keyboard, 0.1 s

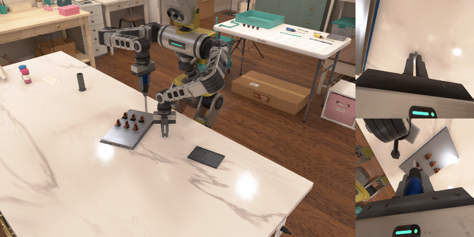R -164 683 1344, 0 100 -1, -71 -1 -70, 31. L -66 910 1255, 0 100 -10, 100 0 1, 8. Base. Camera 1683, 0 54 84, 100 0 0

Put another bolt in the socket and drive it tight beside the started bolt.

R> x31
